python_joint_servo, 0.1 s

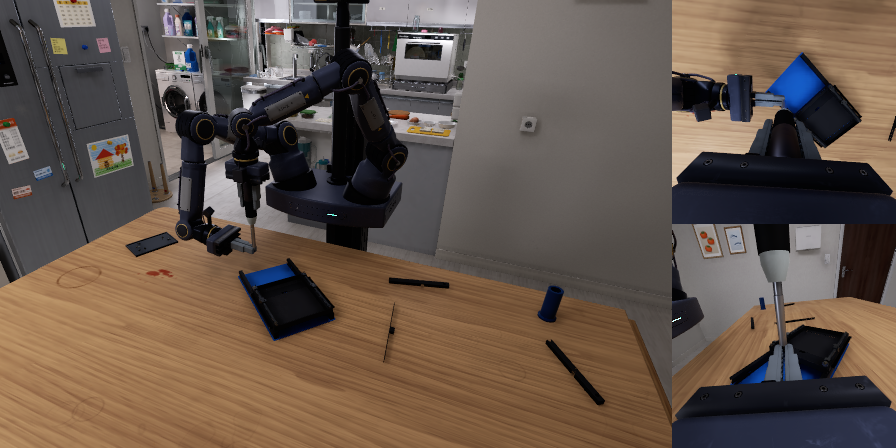R joints 12 69 -18 92 72 86 15, 451 -91 113, 0 100 -9, 100 0 0, 3. L joints -37 48 3 79 -19 68 49, 452 -81 266, -1 0 -100, 1 100 0, 32. Torso joints 553. Base. Camera 1301 503 723, -83 -32 -46, -37 93 3
right.servo_j([0.201, 1.200, -0.309, 1.600, 1.248, 1.507, 0.257])
right.gripper.move(0.003)
left.servo_j([-0.651, 0.839, 0.047, 1.372, -0.330, 1.184, 0.848])
left.gripper.move(0.032)
torso.move(0.553)
base.move(0.000, 0.000, 0.000)

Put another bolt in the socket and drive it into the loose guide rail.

right.servo_j([0.202, 1.200, -0.309, 1.600, 1.247, 1.509, 0.258])
right.gripper.move(0.017)
left.servo_j([-0.652, 0.838, 0.048, 1.374, -0.328, 1.179, 0.848])
left.gripper.move(0.000)
